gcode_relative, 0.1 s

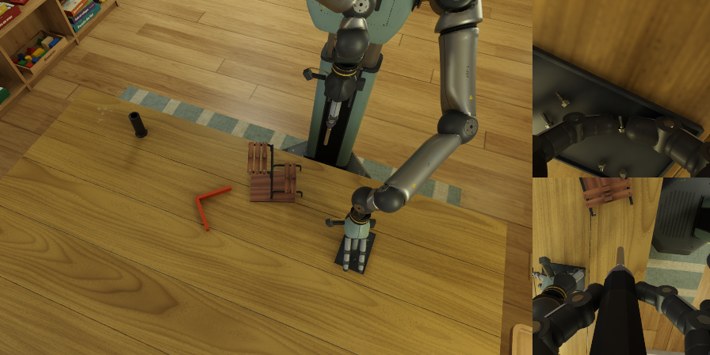R 394 37 377, 1 -3 -100, -98 -18 -1, 21, tips 0 -21 144, 23 77 145, 0 17 145, -23 78 145. L 565 206 3, 11 3 -99, -95 -30 -12, 8, tips 0 13 128, 23 -103 129, 0 -12 131, -23 -102 129. Base. Camera 1106 123 1143, -50 -20 -85, -37 93 0

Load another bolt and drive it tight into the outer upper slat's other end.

T1 G91 G1 X0.0 Y0.0 Z0.0 A0.0 B0.0 C0.0 S6.7
T2 G91 G1 X0.2 Y0.0 Z-0.5 A0.0 B0.0 C0.0 S7.2
T2 M100 (thumb) 0.0 -2.5 -2.4
T2 M100 (index) 0.0 1.1 0.9
T2 M100 (middle) 0.0 1.9 -0.9
T2 M100 (ring) 0.0 1.1 1.1
